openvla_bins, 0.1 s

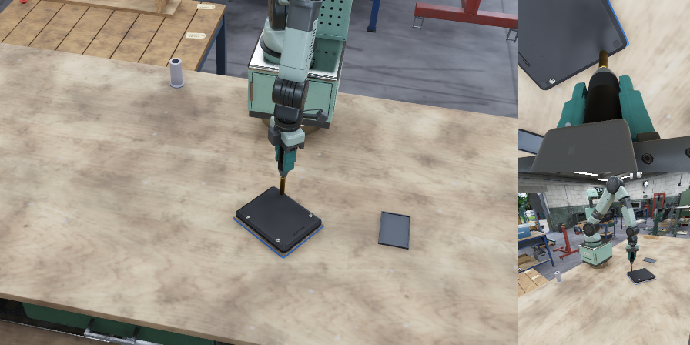R 67 -30 1620, -3 72 70, -43 -64 64, 33. Camera 1249, 3 -72 -69

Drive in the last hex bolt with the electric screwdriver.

128 128 128 128 128 128 1
